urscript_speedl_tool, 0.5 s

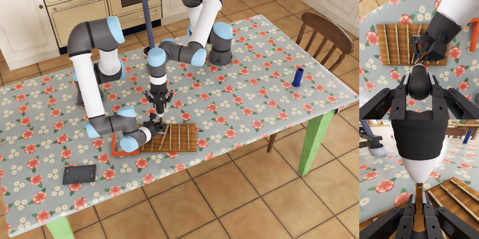R -115 1335 1206, 46 41 79, 87 0 -50, 10. L -111 1199 1212, 0 100 -5, -100 0 -1, 35. Camera 2151, -1 73 68, 100 1 0

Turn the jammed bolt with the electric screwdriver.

speedl(in_tool([0.001, 0.001, 0.001, 0.00, 0.00, -0.01]), a=5) # right
rq_move(181) # right
speedl(in_tool([0.000, 0.000, -0.002, 0.00, 0.00, 0.00]), a=5) # left
rq_move(179) # left
